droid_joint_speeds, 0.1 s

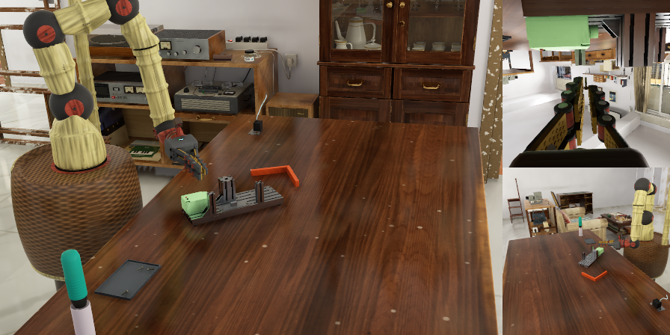R joints -40 -11 77 105 -94 81 -8, 442 -11 124, 70 -70 -15, 71 71 0, 6. Torso joints 130. Base. Camera 1090 -1492 809, -29 87 -39, 95 30 -4

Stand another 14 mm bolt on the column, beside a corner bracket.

[-0.03, 0.08, -0.04, -0.10, 0.04, 0.00, -0.07, 0.95, 0.000, 0.000, 0.000, 0.00]
